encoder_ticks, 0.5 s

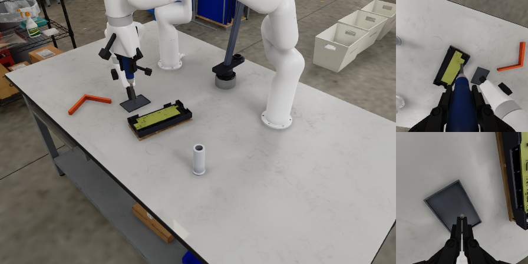R joints 53 1 -32 150 23 27 -147, 412 -182 57, 1 19 -98, 55 82 16, 2. L joints 32 19 11 84 -3 78 57, 492 -41 285, -1 -1 -100, 26 -97 1, 34. Camera 1011 800 818, -54 -52 -66, -70 72 0
2650,2060,1679,3752,2314,2355,374,2,2406,2262,2172,3002,2017,2934,2702,34

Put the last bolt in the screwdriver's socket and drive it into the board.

2523,2166,1643,3644,2686,2693,161,0,2465,2193,2229,3122,2015,2885,2678,0
